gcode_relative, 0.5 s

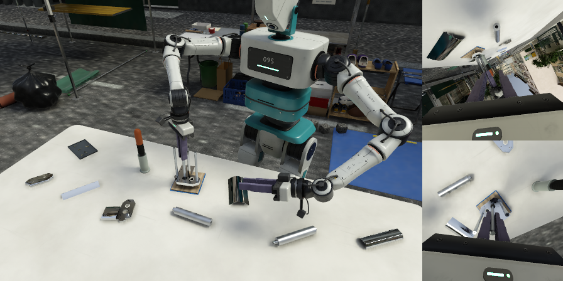R 533 -132 163, 2 0 -100, -31 -95 -1, 11. L 515 161 171, 30 -92 -23, 92 22 33, 36. Base. Camera 1147 567 887, -61 -54 -58, -65 76 -2

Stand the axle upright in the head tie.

T1 G91 G1 X2.5 Y0.5 Z-1.4 A-0.1 B-0.1 C-3.5 S0.0
